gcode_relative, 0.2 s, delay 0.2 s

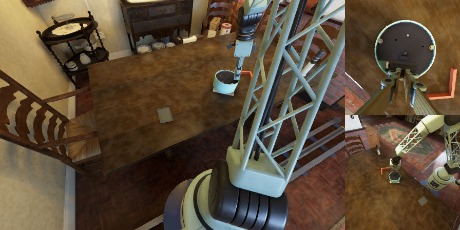R 570 -512 113, -10 -16 -98, 73 -69 4, 11. Base. Camera 48 180 670, 56 -25 -79, -41 -91 0

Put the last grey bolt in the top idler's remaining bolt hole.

G91 G1 X0.8 Y0.8 Z-1.3 A0.0 B0.0 C0.0 S1.0
